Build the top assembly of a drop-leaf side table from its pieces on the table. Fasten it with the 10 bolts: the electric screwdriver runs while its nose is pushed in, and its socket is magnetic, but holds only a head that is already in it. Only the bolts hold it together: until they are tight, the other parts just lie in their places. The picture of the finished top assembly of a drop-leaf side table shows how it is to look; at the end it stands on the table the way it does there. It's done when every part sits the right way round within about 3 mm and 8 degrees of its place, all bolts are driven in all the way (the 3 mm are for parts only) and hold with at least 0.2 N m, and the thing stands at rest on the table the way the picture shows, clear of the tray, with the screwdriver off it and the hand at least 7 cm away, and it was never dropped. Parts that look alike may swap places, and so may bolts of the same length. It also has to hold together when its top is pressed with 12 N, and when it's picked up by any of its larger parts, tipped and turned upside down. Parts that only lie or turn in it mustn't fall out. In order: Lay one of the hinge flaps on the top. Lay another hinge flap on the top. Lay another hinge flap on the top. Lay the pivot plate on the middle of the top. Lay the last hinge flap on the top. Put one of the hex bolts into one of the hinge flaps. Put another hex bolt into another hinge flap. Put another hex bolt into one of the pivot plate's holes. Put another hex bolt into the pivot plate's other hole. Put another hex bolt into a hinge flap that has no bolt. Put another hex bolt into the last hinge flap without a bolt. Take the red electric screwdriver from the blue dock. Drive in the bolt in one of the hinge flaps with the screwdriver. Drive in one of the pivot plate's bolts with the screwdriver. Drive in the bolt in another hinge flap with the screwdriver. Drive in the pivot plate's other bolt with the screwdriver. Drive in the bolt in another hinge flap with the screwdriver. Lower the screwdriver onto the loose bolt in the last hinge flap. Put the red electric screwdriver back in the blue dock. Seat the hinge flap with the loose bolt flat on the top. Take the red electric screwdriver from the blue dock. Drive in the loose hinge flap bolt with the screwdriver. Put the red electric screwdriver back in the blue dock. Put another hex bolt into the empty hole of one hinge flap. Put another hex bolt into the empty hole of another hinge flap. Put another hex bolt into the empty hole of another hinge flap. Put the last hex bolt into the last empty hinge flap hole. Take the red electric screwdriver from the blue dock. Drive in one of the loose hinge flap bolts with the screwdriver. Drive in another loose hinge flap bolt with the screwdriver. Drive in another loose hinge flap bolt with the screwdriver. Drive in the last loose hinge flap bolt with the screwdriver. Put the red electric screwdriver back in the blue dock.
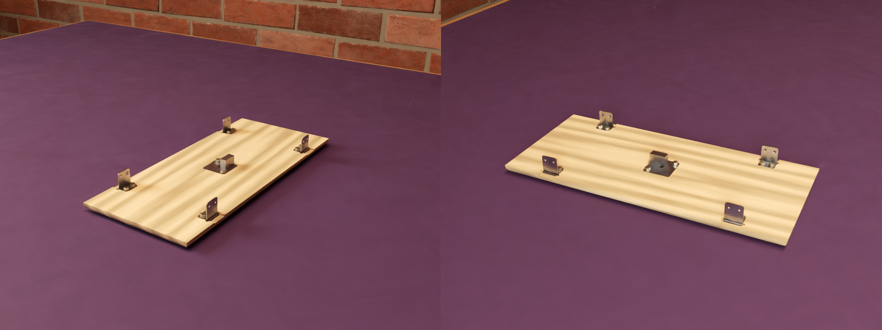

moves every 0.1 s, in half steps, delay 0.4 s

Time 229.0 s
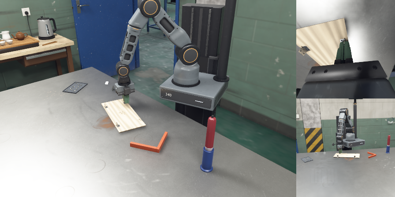C526 R466666574504600501591496542009e500540579

hold
hold
hold
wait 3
R500498500
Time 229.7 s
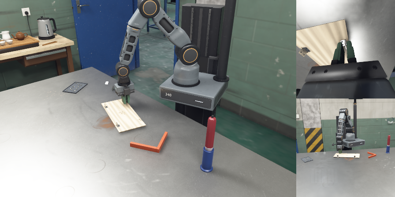C526 R466666574504600501591496542011e499539579

R500492500
R500482500499500502500
R498474499
R501468493497500503500
R506468484
R508474481500500503500
R507486482
